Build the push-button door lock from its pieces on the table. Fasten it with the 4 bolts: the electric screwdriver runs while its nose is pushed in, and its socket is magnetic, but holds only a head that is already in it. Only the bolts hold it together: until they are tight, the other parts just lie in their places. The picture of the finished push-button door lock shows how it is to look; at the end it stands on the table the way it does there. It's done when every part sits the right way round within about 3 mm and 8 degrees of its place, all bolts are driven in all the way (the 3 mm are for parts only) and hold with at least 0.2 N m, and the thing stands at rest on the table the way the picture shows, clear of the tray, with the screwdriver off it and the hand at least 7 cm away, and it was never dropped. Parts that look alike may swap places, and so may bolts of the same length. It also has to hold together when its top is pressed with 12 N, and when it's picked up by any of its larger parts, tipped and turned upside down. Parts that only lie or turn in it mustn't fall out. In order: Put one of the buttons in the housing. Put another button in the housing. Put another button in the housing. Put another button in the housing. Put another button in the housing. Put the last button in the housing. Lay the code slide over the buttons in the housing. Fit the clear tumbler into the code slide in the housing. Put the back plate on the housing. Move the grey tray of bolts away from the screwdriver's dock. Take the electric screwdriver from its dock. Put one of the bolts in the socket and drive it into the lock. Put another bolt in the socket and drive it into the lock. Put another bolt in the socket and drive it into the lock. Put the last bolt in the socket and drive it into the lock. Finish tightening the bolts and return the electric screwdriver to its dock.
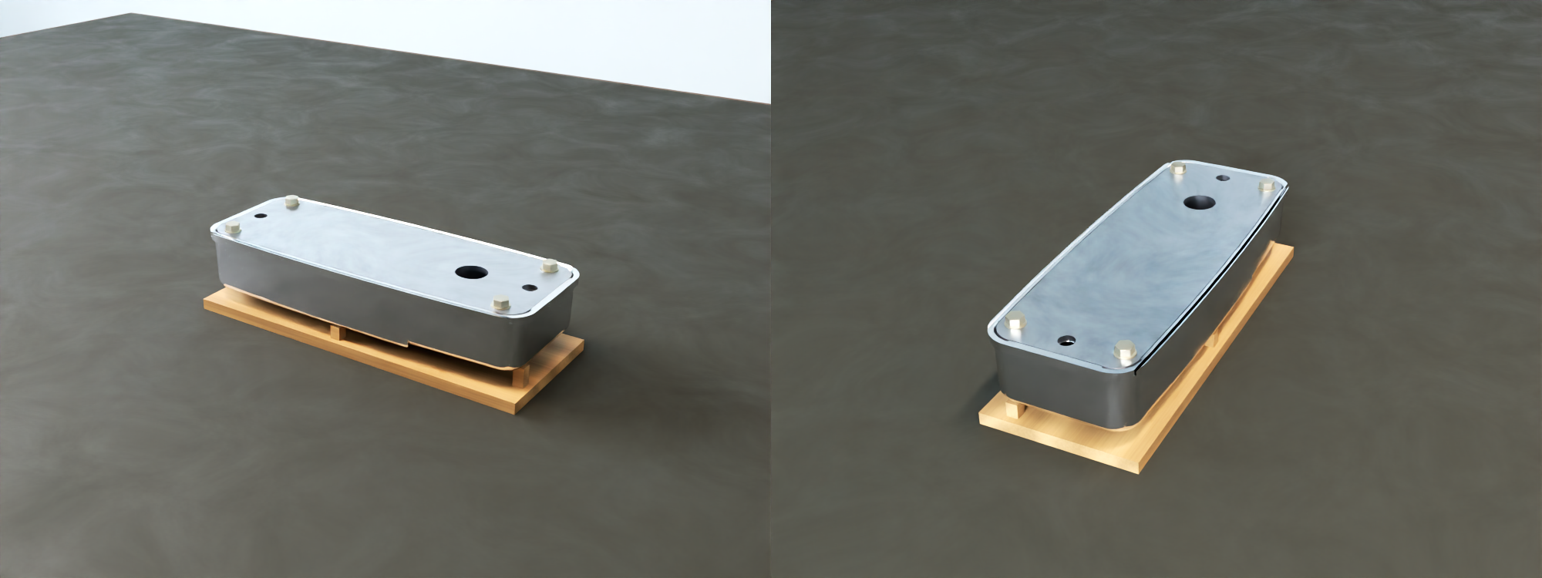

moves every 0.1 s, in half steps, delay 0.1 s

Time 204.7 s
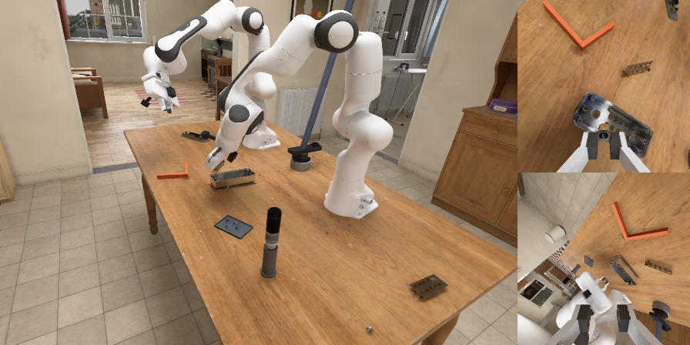C527 R408590559533578446523549584029e484497638 L471627520475585547553471580012e561501493

R457474551531458545500 L532544537447546493500e486508544
R458472548532456542500 L528544531451548493500e486510555
R461474547536454539500 L522542524456546490500
R464474544535454536500 L516542518462538488500
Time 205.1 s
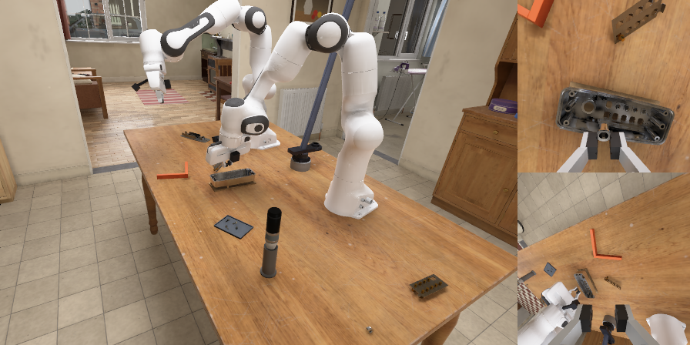C527 R400585568519594470486533594024e488496640 L477635526490597522575493565012e558503502

R469478537533460531500 L511538509470530490500
R478482528528468522500 L506530502482520492500
R487490516518478514500 L502520501491510496500
R495496507508490506500
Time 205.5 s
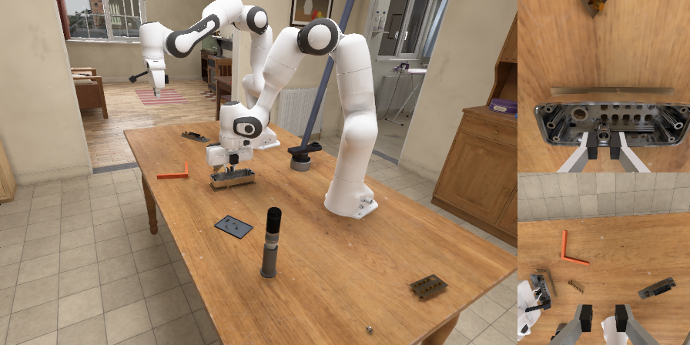C527 R393580577502600498453503588024e489496641 L479644528500600500589500547012e553507509

hold
R501500498502500501500
hold
hold
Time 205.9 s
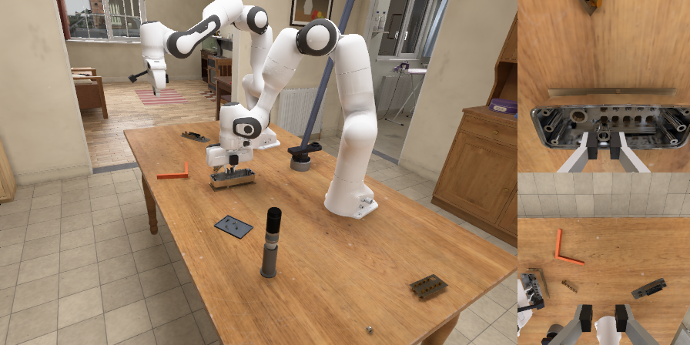C527 R392579577500600500450500587024e490496641 L479644529500600499589500546012e552507509

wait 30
L500508500
L503522499
L503532497
L501530498502500501500
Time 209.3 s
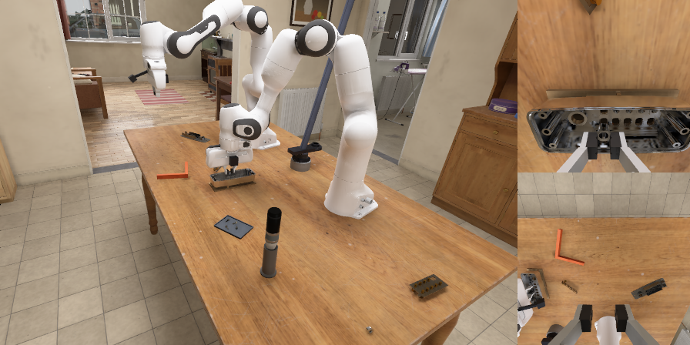C527 R392579577500600500450500587024e490496641 L479646528501600499589500546012e551508510

L500524500
L499518502
L499512502
L499508502
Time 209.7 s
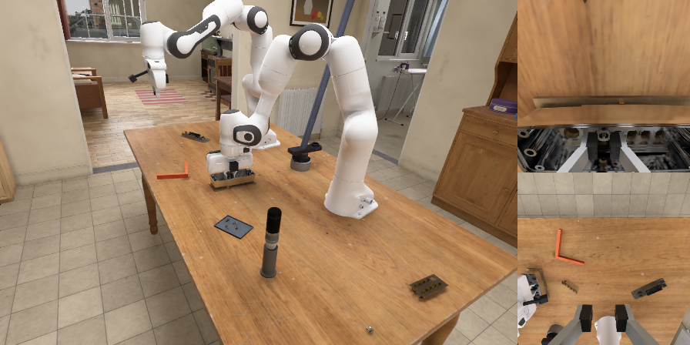C527 R393579577500600500450500587024e490496641 L480652528501600500589500546012e547511511

L499506502
L499506502
hold
hold
